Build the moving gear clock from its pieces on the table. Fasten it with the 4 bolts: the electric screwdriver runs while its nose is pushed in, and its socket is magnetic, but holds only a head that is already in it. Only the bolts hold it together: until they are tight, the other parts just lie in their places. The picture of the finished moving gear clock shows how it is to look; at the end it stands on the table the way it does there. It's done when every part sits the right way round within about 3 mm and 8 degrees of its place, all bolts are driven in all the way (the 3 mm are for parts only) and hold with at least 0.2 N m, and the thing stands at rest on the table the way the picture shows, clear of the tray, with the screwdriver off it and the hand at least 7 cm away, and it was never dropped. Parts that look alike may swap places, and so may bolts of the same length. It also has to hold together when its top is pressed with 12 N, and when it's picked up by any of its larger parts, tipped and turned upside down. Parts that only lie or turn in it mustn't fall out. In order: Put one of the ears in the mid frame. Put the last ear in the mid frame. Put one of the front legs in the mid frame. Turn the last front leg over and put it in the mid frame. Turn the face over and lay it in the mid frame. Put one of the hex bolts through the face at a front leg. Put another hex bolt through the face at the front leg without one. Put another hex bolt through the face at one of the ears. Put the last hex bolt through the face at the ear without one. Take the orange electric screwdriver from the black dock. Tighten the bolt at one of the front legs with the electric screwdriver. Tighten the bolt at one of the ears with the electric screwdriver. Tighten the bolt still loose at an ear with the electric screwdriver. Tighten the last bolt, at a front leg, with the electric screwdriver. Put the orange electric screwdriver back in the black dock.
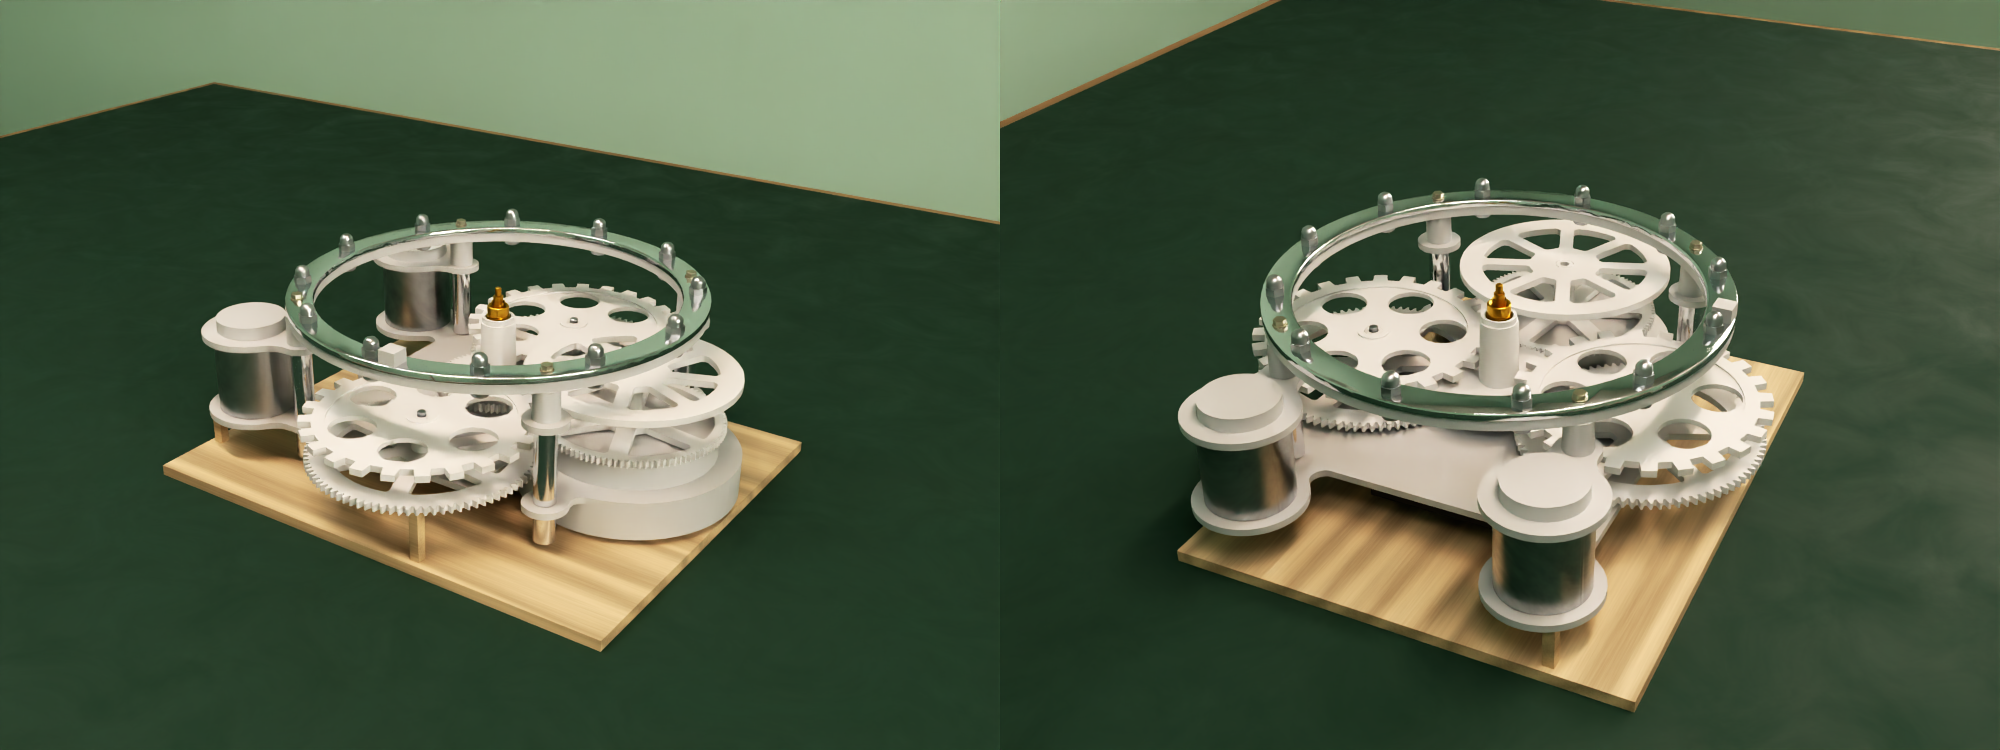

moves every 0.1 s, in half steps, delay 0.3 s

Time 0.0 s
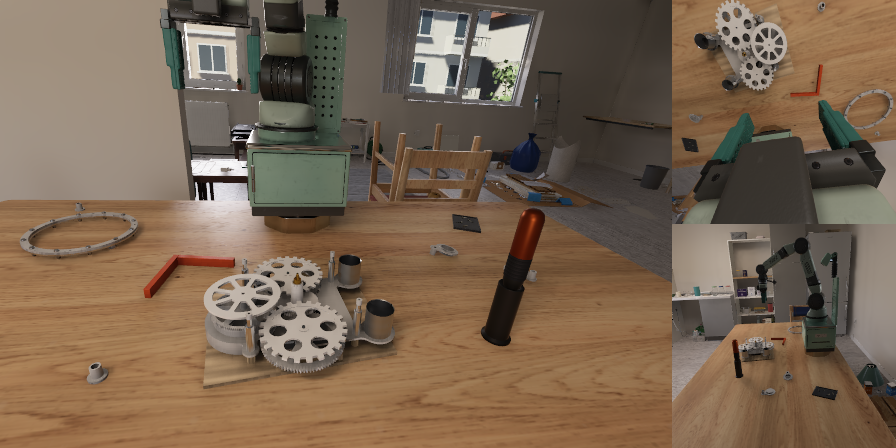C525 R457510379500600500401500484094e466418453

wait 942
R495496505
R485488512500504500500
R469484522500506500460
R448488535500508500460
R430494550500508500460
R419500557500508500460
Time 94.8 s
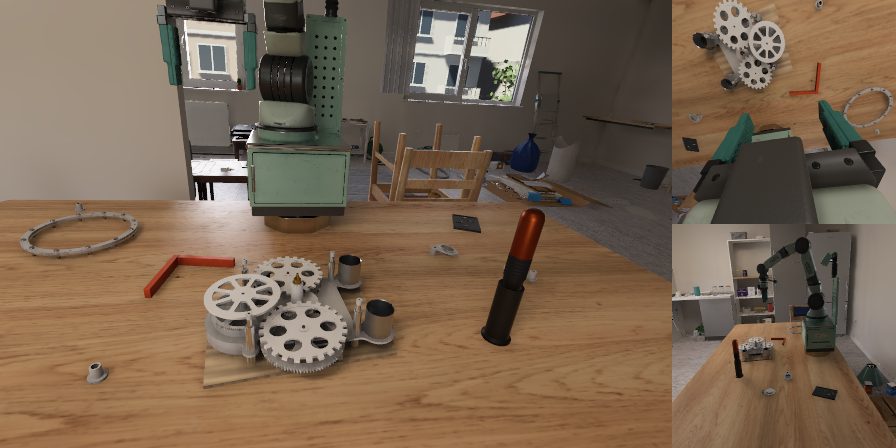C525 R455508381500600500401500485094e465417455

R413506560500510500460
R409510559500510500500
R413514556500508502500
R409516559502508502500
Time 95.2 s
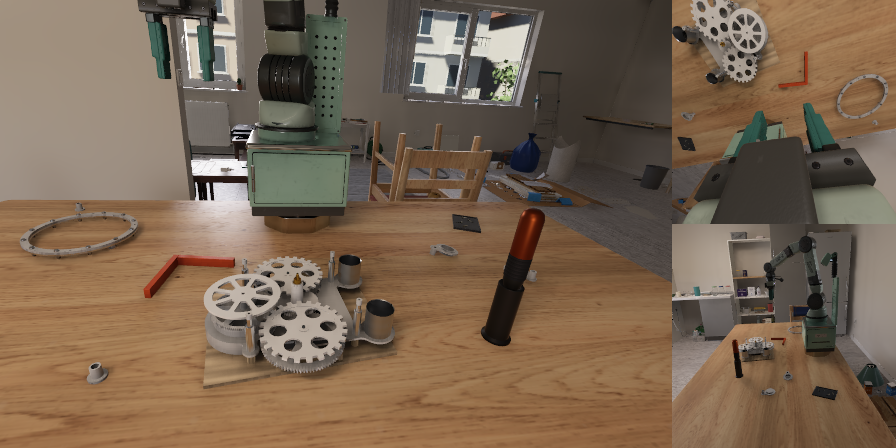C525 R439508392500600500400500491047e464416462

R411516558502508500500
R411516562500508500500
R411518562500508502500
R413522558500508502500
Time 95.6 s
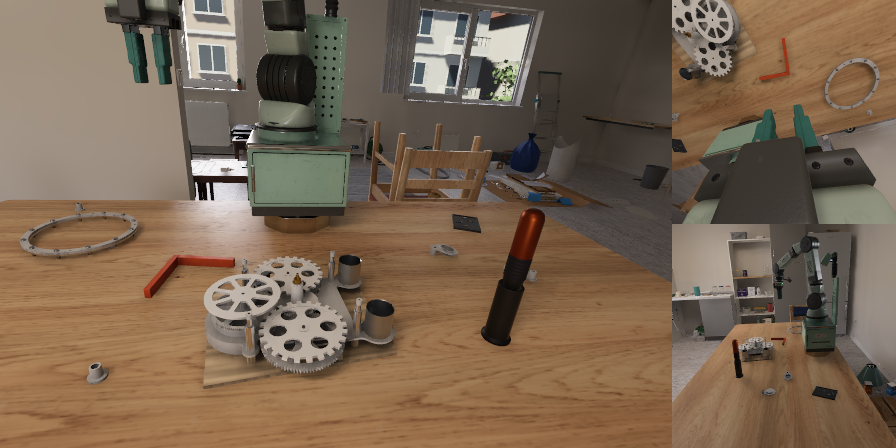C525 R420511404500600500400500498028e462416465

R416526554500508500500
R416528554500508500500
R415530556500506502500
R419530557500506502500
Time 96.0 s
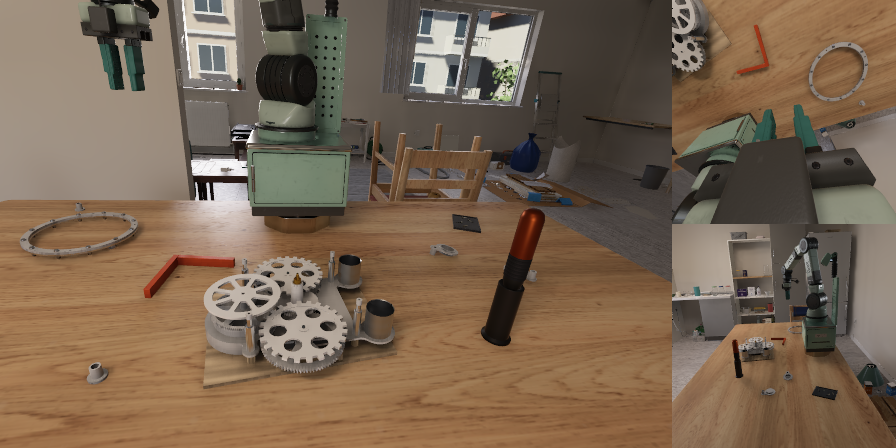C525 R401515417500600500400501504028e457416463

R419534561500508500500
R419540561500508500500
R415544560500508502500
R419540555500508502500
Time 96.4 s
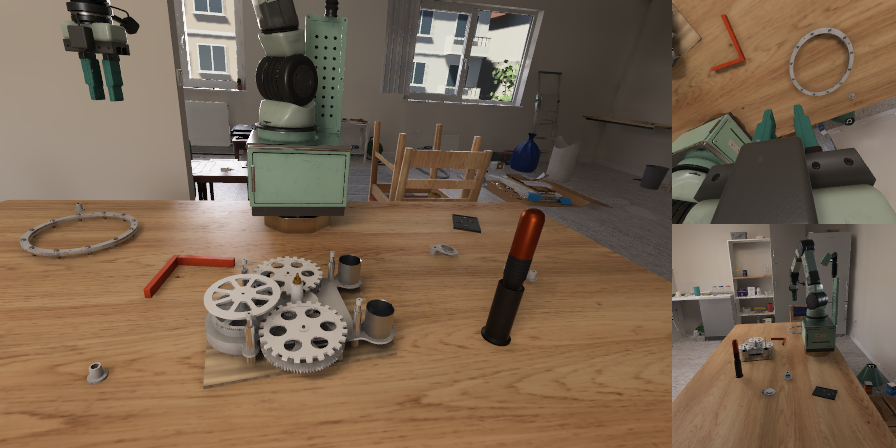C525 R383521429500600500400501509028e448419458

R420542553502508500500
R422546551500506500500
R422550553500506502500
R422552553500508502500
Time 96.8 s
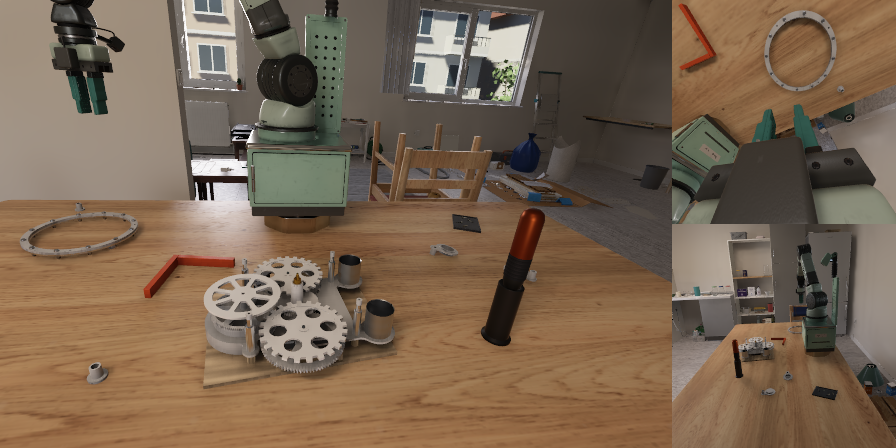C525 R365530442501600500401501515028e434425453

R424556552500508502500
R430560550500506502500
R432564549500506500500
R434566549500506500500
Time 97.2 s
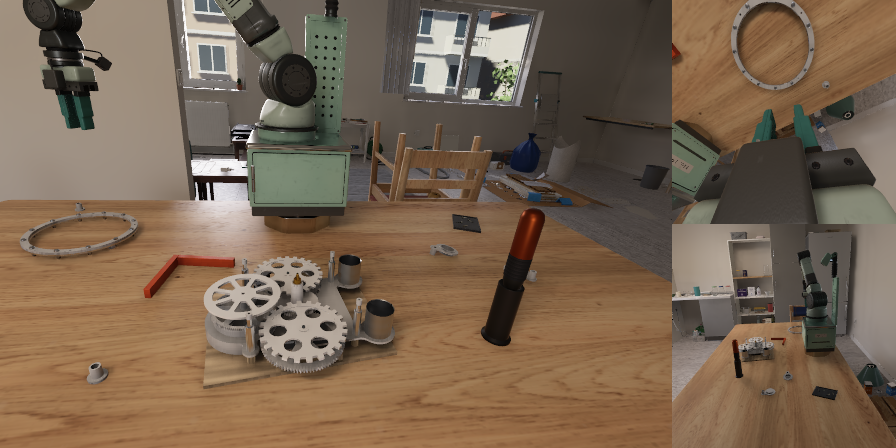C525 R348541453501600500402501520028e417434452

R436574547500506502500
R437586543500506502500
R444590536500506502500
R454594530500506500500
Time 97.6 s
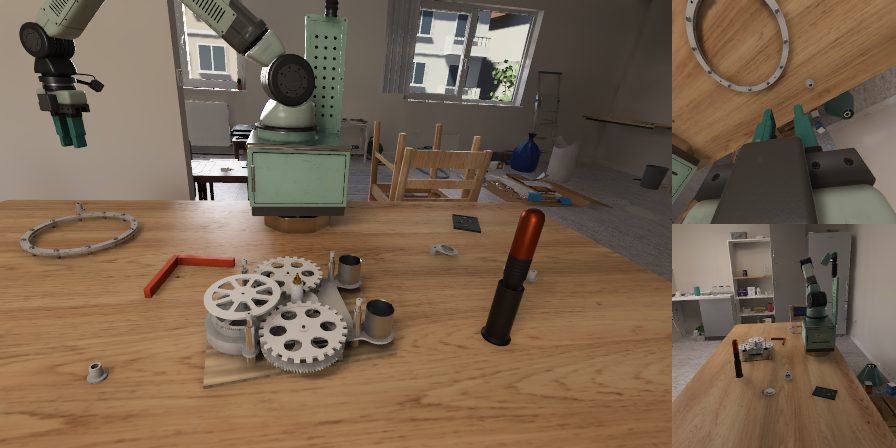C525 R334556464501600500403501524028e402447455

R464590521500506500500
R476590515
R485582510500504502500
R493570505
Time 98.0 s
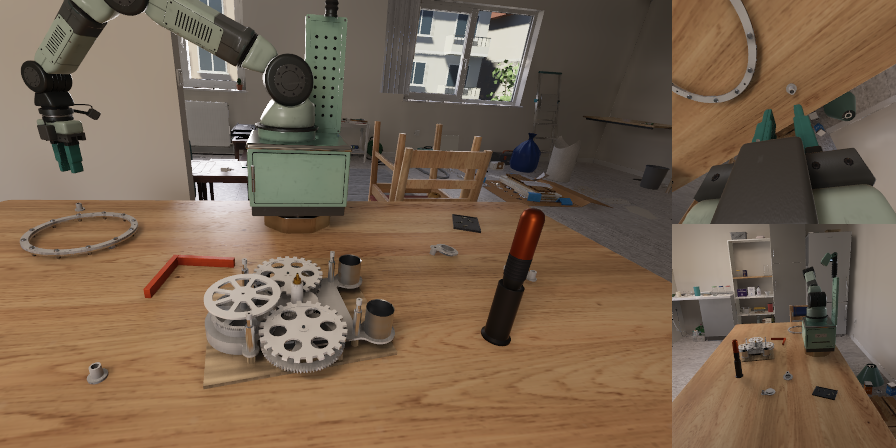C525 R323575472501600500404501529028e388465460

R498550502
R500536500
R500522500
R500510500
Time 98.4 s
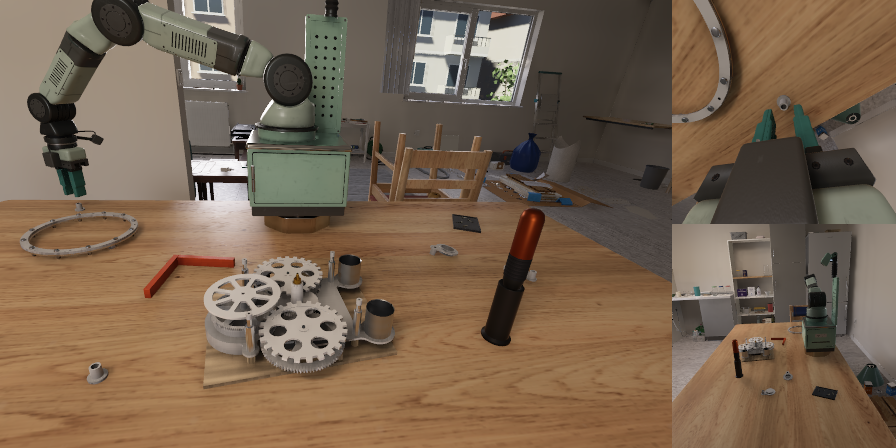C525 R320592474501600500405501531028e382480462

hold
hold
hold
hold
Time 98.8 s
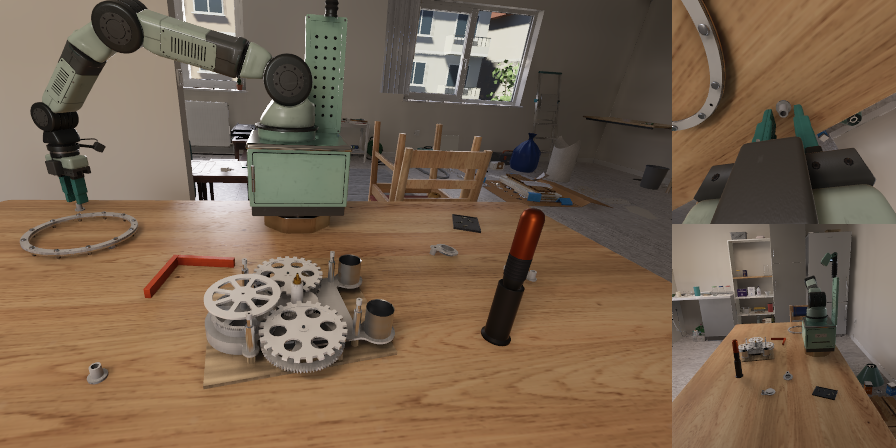C525 R320596474500600500405500531028e381483463

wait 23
R500502500
R500510498
R500520498
R500522500
R500518500
hold
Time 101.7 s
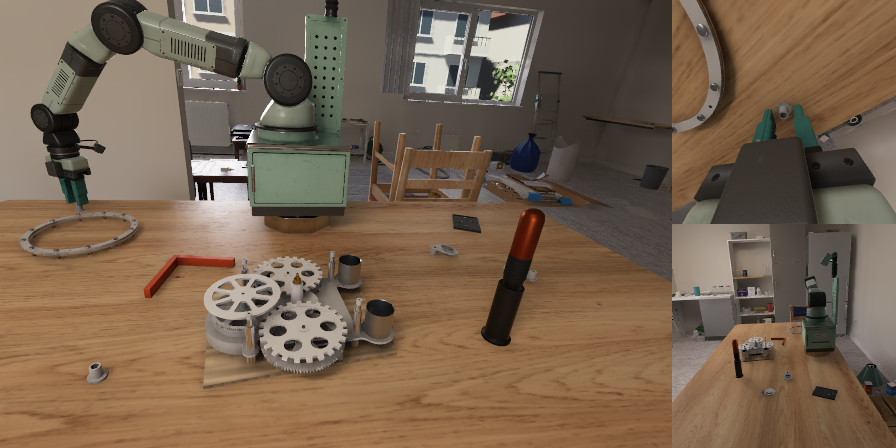C525 R320597473500600500405500531028e380484463

hold
R500500500500500500472
hold
hold
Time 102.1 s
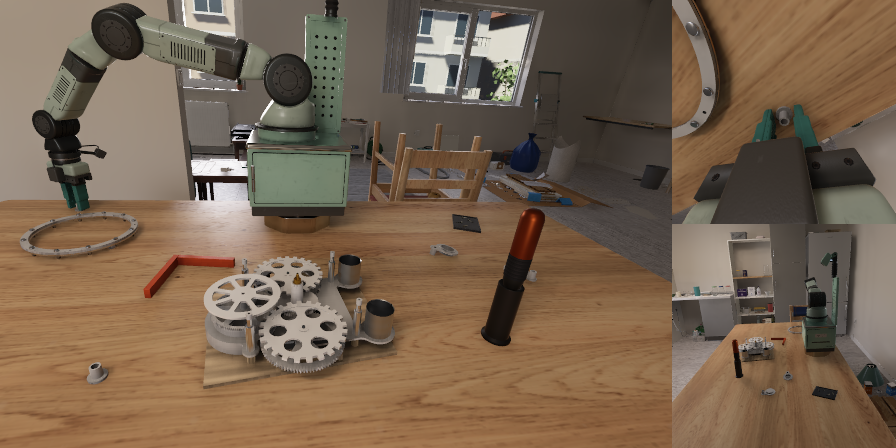C525 R320600473500600500405500531028e380487463

hold
hold
hold
hold
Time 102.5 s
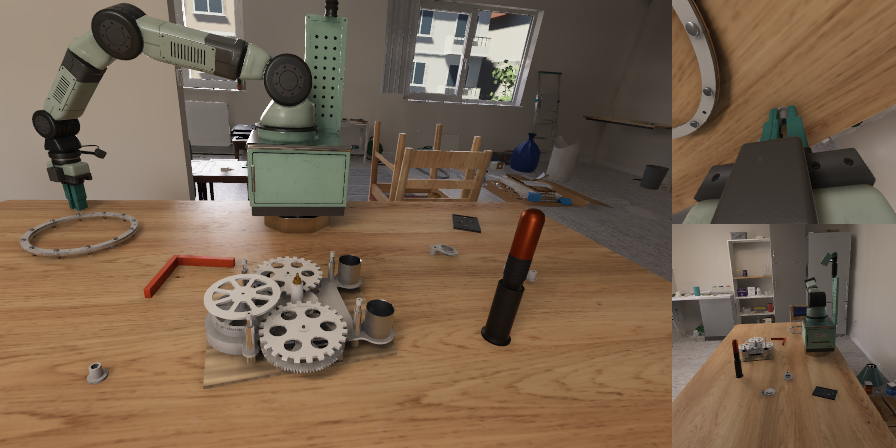C525 R320600473501600500405500531012e380487463

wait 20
R500498500
R500484498
R501466496
R513448488
R528438480
R546438468500502500500e534424469
R563448457
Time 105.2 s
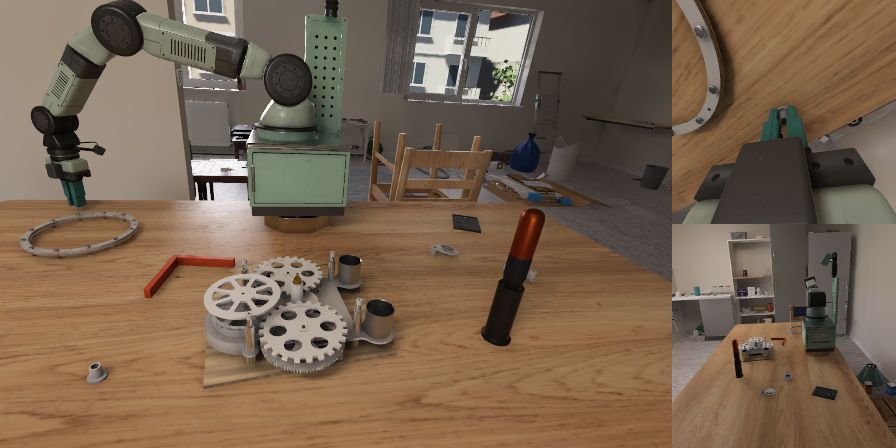C525 R320597473500600500405500531012e381484462

R578454449
R586462448
R590468446
R589476444500502498500
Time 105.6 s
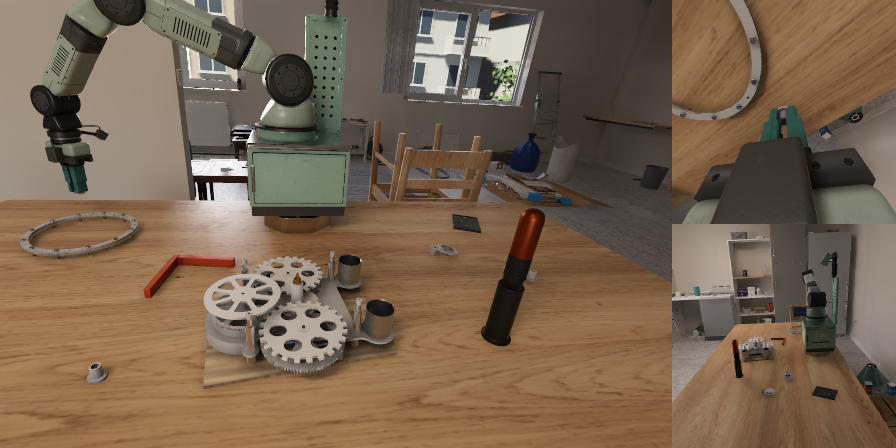C525 R329584466500600500405500532012e387468457

R589478440
R591478439
R593480437
R591484439e559464460
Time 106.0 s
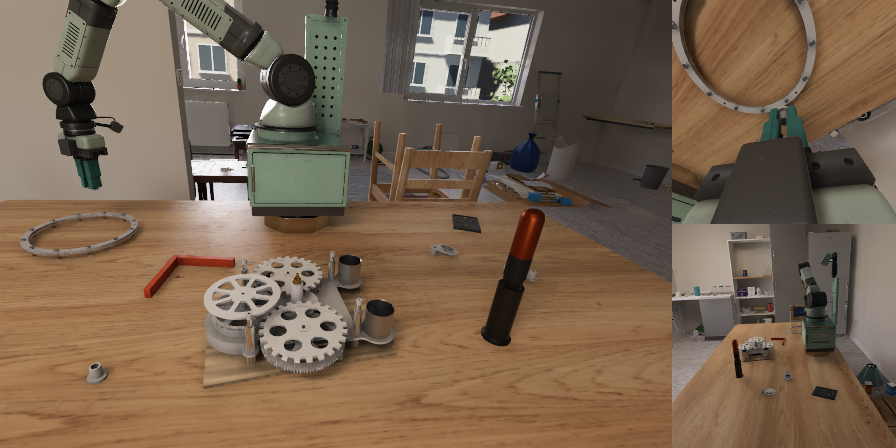C525 R349577454500600500405500532012e399453449

R589486440500502500500
R587486438
R587486438
R585486442
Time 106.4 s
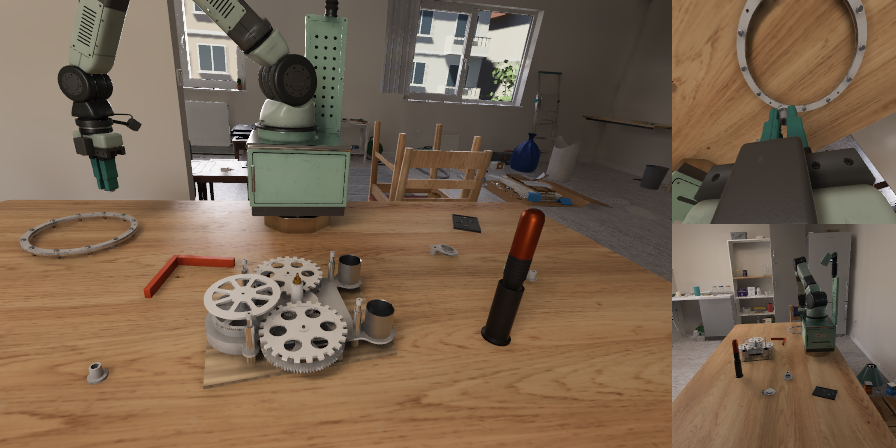C525 R368573441500600500405500533012e411444442

R583488443500502498500
R587490438
R587492438
R587492440
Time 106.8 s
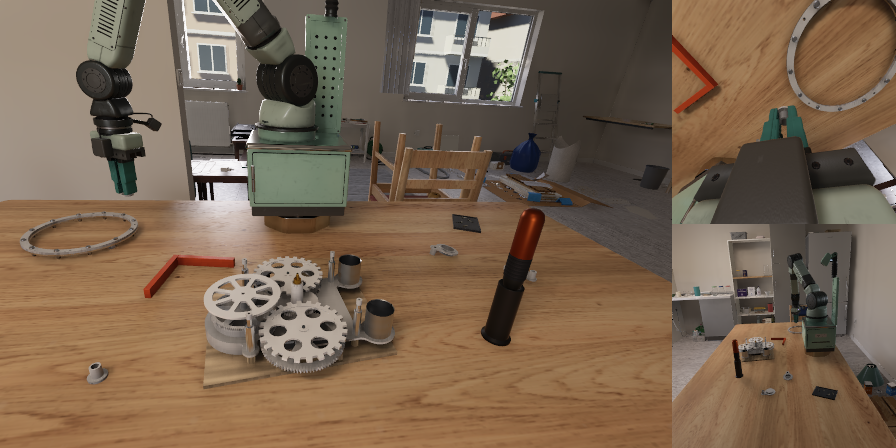C525 R387570428499600500406499534012e424438435

R589492440
R589492440500502500500
R587496442
R585498440
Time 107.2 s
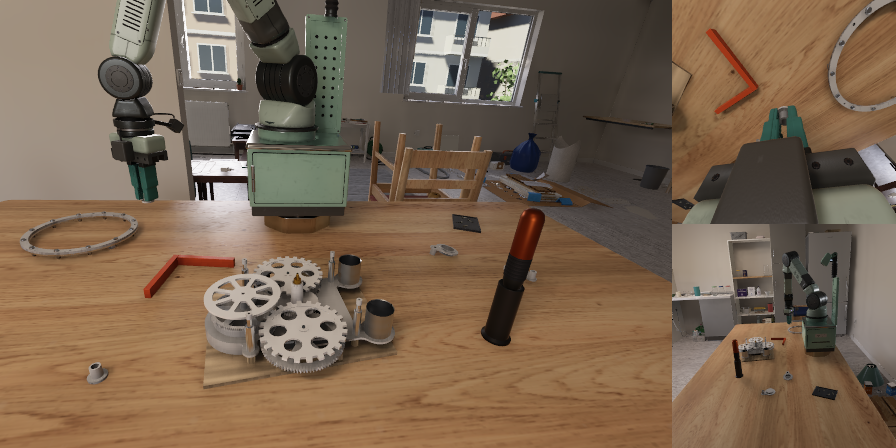C525 R405568415500600500406500534012e438435428

R587500440
R591500439
R589500442
R589502442500502498500
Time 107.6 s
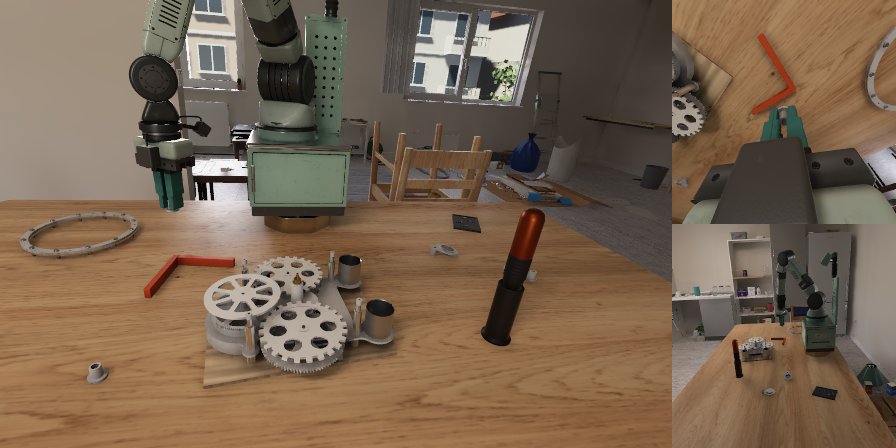C525 R424567402500600500406500535012e453434423

R585504444e570516483
R583508445
R574514450498500500500
R563520455498502500500
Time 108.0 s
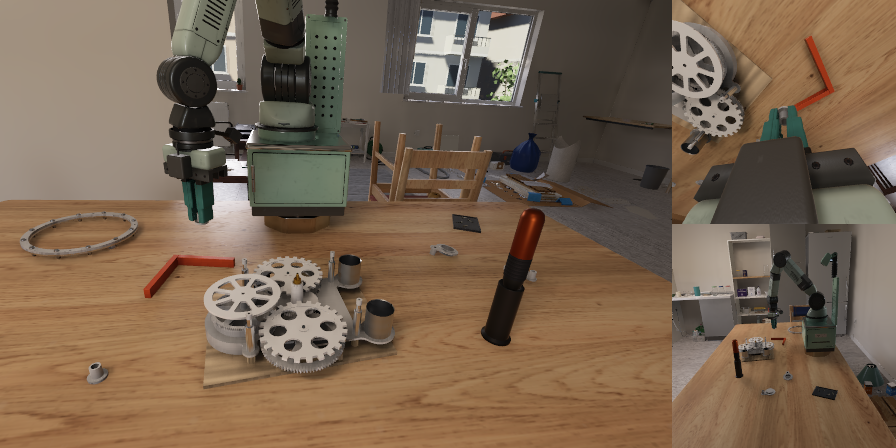C525 R443567390500600501407500536012e468436418

R546524468
R532528480
R515526492
R506522499
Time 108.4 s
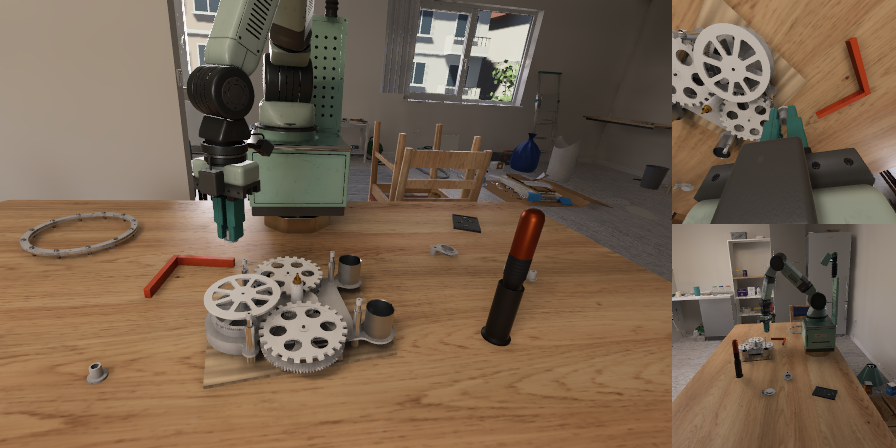C525 R459570379500600500407500537012e481441414

R500514502
hold
hold
hold
